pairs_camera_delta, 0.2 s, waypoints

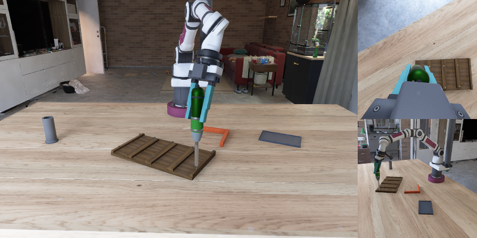R 46 -7 684, -21 98 6, -79 -20 57, 35. Camera 410, 0 -94 -34

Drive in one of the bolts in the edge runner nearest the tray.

position x=+1 y=+4 z=+2 rotation rx=+0.0 ry=+0.0 rz=+0.0 grip=-9
